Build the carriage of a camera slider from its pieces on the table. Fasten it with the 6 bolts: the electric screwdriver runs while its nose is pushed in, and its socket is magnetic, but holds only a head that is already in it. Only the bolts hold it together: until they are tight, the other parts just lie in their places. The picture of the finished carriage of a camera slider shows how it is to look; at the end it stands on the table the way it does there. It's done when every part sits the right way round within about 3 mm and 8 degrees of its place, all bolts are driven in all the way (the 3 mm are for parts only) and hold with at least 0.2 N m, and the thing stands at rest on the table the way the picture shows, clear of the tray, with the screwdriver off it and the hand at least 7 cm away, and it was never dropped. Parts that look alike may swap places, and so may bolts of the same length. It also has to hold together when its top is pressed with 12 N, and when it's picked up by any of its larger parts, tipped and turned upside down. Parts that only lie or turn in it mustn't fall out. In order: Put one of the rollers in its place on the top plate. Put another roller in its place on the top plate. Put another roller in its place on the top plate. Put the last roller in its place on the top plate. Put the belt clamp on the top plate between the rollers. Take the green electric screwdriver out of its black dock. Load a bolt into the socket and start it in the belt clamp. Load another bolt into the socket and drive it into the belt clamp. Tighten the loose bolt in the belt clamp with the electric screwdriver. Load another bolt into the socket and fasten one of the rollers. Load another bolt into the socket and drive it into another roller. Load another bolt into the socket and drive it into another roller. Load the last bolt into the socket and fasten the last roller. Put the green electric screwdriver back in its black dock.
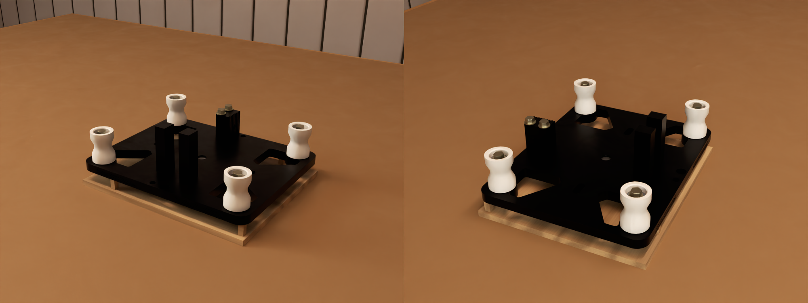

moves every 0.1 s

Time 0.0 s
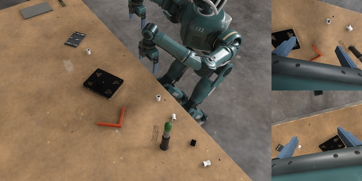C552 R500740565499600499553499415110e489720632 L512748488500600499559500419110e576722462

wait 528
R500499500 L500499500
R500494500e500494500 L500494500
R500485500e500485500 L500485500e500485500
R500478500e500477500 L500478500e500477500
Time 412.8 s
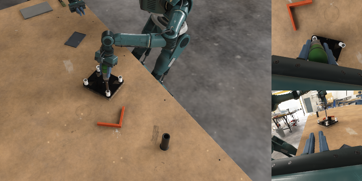C552 R404772633547501412412502453013e442756718 L455763482485596477413498549033e537718503

L500506499
hold
hold
hold
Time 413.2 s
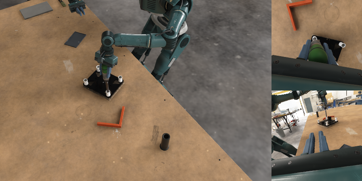C552 R404772633547501412412502453013e442756718 L455763482485596477413498549033e537718503

L500505500
hold
L500506500
hold
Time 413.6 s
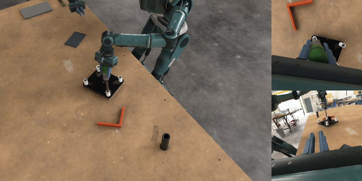C552 R404772633547501412412502453013e442756718 L455764482485596477413498549033e537718503

hold
hold
hold
hold
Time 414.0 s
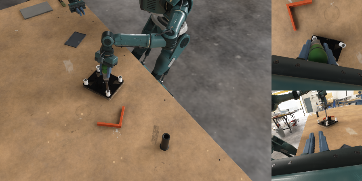C552 R404772633547501412412502453013e442756718 L455764482485596477413498549033e537718503

hold
hold
L500505500
L500506500
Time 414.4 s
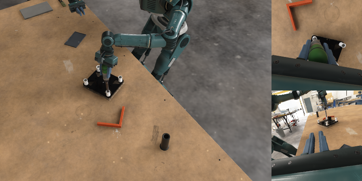C552 R404772633547501412412502453013e442756718 L455764482485596477413498549033e537718503

hold
hold
L500505499
hold
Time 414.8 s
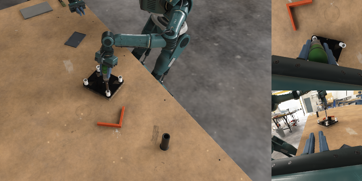C552 R404772633547501412412502453013e442756718 L455764482485596477413498549033e537718503

L500506499
hold
hold
hold
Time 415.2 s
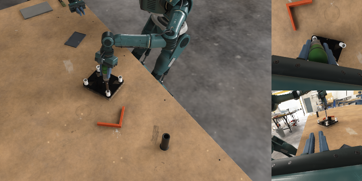C552 R404772633547501412412502453013e442756718 L455764482485596477413498549033e537718503

hold
hold
hold
L500505500
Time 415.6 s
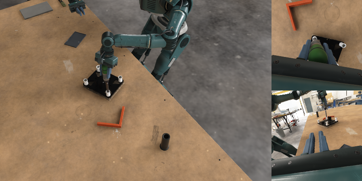C552 R404772633547501412412502453013e442756718 L455764482485596477413498549033e537718503

hold
hold
L500505499
hold
